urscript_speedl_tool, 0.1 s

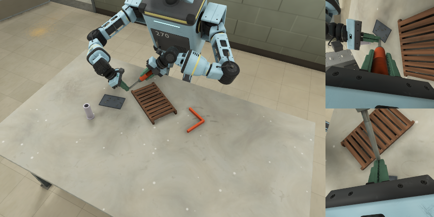R -216 980 988, 57 82 0, -1 1 -100, 2. L -102 881 986, -71 71 1, 71 71 -2, 29. Base. Camera 1118, 0 76 65, 100 0 0

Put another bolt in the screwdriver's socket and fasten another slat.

speedl(in_tool([0.000, 0.000, 0.000, 0.00, 0.00, 0.00]), a=5) # right
rq_move(255) # right
speedl(in_tool([-0.017, -0.009, 0.016, 0.00, 0.00, 0.00]), a=5) # left
rq_move(255) # left
set_base([0.000, 0.000, 0.00])
